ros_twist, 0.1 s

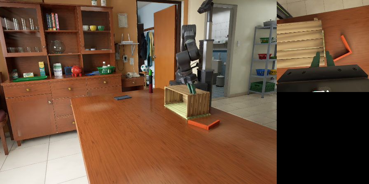R 204 622 937, -34 -9 -94, -26 97 0, 20. Base. Camera 626 1699 1210, -7 -97 -23, -100 8 -3

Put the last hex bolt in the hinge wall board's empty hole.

twist: {linear: {x: 0.082, y: -0.030, z: 0.026}, angular: {x: -0.07, y: -0.18, z: -0.18}}
gripper: {position: 0.020}
cmd_vel: {linear: {x: 0.000, y: 0.000}, angular: {z: 0.00}}
